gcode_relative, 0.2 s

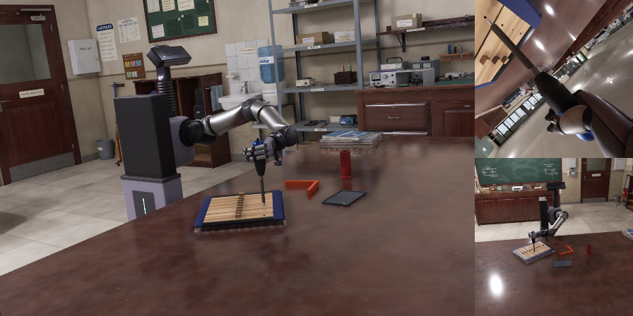R -255 -625 202, -74 67 -8, -67 -74 -1, 0, tips 12 50 97, 17 40 99, 4 30 99, -9 39 95. Base. Camera -1496 -1586 526, 76 61 -20, 60 -79 -11

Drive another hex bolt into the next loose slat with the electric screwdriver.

G91 G1 X0.2 Y0.4 Z-1.6
